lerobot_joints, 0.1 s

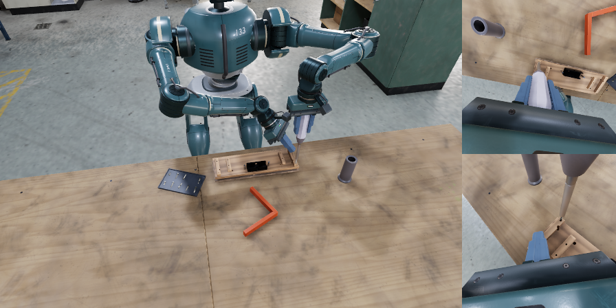R joints 81 -4 -109 97 -143 50 70, 382 207 54, 39 56 -74, 82 -57 0, 0. L joints 98 49 -90 107 -84 94 58, 442 207 197, 1 0 -100, 0 -100 0, 29. Torso joints 335. Base. Camera 1138 -128 819, -70 10 -70, 16 99 -2
{"right_j1.pos": 81.4, "right_j2.pos": -3.8, "right_j3.pos": -109.0, "right_j4.pos": 97.3, "right_j5.pos": -142.7, "right_j6.pos": 50.4, "right_j7.pos": 69.9, "right_grip.pos": 0, "left_j1.pos": 98.2, "left_j2.pos": 49.3, "left_j3.pos": -90.4, "left_j4.pos": 107.2, "left_j5.pos": -83.5, "left_j6.pos": 93.5, "left_j7.pos": 57.9, "left_grip.pos": 27, "t1.pos": 335.4, "forward.pos": 0.0, "left.pos": 0.0, "turn_left.pos": 0.0}

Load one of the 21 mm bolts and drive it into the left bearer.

{"right_j1.pos": 81.3, "right_j2.pos": -3.9, "right_j3.pos": -109.3, "right_j4.pos": 96.9, "right_j5.pos": -142.3, "right_j6.pos": 50.2, "right_j7.pos": 69.6, "right_grip.pos": 0, "left_j1.pos": 98.4, "left_j2.pos": 49.2, "left_j3.pos": -90.3, "left_j4.pos": 107.0, "left_j5.pos": -83.2, "left_j6.pos": 93.9, "left_j7.pos": 57.8, "left_grip.pos": 0, "t1.pos": 335.0, "forward.pos": 0.0, "left.pos": -0.1, "turn_left.pos": 0.0}
